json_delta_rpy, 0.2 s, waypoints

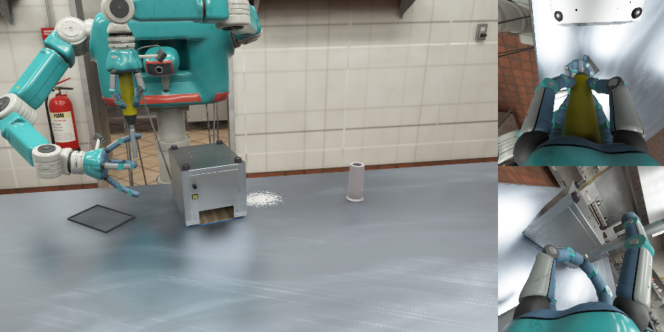R 450 -70 894, 1 99 -12, 98 2 21, 0, tips 0 -5 111, 75 0 122, 0 6 111, -75 0 122. L 450 -70 1057, -1 0 -100, 58 81 -1, 25, tips 0 19 122, 19 0 123, 0 -20 122, -19 0 123. Base. Camera 1456 86 1229, -93 13 -33, 14 99 -2

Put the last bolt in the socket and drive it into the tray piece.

{"right": {"position": {"x": -0.4, "y": 0.5, "z": 1.1}, "thumb": {"thumb_x": 0.0, "thumb_y": 7.8, "thumb_z": -6.1}, "index": {"index_x": -0.1, "index_y": 0.0, "index_z": 0.0}, "middle": {"middle_x": 0.0, "middle_y": -11.9, "middle_z": -9.6}, "ring": {"ring_x": 0.0, "ring_y": 0.0, "ring_z": -0.6}}, "left": {"position": {"x": -0.8, "y": -0.8, "z": -0.9}, "rotation": {"roll": -0.1, "pitch": 0.0, "yaw": 0.0}, "grip": 0.08, "thumb": {"thumb_x": -1.0, "thumb_y": -27.0, "thumb_z": -18.0}, "index": {"index_x": -36.0, "index_y": 3.0, "index_z": -27.0}, "middle": {"middle_x": -6.0, "middle_y": 36.0, "middle_z": -27.1}, "ring": {"ring_x": 39.1, "ring_y": 2.0, "ring_z": -30.6}}, "base": {"forward": 0.1, "left": 0.0, "turn_left": 0.0}}
